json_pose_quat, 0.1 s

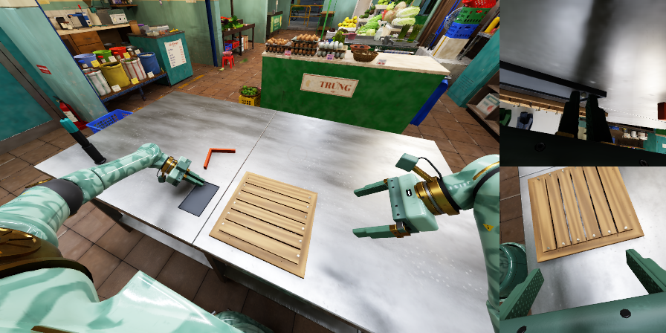R 461 -136 192, 1 59 -81, 100 -3 -1, 110. L 485 393 18, 20 -76 -62, 97 25 1, 10. Base. Head 23 46. Camera 162 32 561, 64 27 -72, 39 -92 0
{"right": {"position": [0.461, -0.136, 0.192], "rotation": [0.217, -0.683, -0.662, -0.219], "gripper": 0.110}, "left": {"position": [0.485, 0.393, 0.018], "rotation": [0.348, 0.550, 0.712, -0.265], "gripper": 0.010}, "base": [0.000, 0.000, 0.000], "head": [0.404, 0.796]}

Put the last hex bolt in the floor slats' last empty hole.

{"left": {"position": [0.485, 0.393, 0.019], "gripper": 0.000}, "head": [0.406, 0.795]}
